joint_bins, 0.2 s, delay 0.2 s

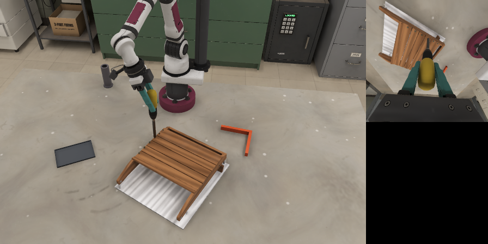R joints 20 9 108 -4 83 -139, 325 -33 252, 2 34 -94, -100 4 0, 35. Camera 1177 185 997, -72 -10 -69, -13 99 0

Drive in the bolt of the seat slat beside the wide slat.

128 129 129 129 126 128 81
